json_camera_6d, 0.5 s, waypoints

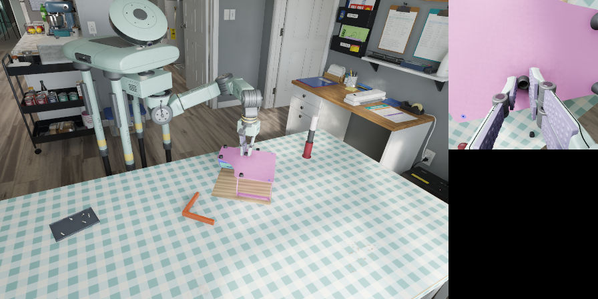R 99 7 1213, -3 85 52, -89 -26 38, 16. Base. Camera 777, 3 -85 -52
{"arm": {"position": [0.099, 0.007, 1.213], "rotation": [-0.457, 0.455, -0.765, -0.889, -0.260, 0.377], "gripper": 0.016}, "base": [0.000, 0.000, 0.000]}

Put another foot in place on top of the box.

{"arm": {"position": [0.110, -0.009, 1.205], "rotation": [-0.433, 0.461, -0.774, -0.901, -0.248, 0.356], "gripper": 0.009}, "base": [0.000, 0.000, 0.000]}
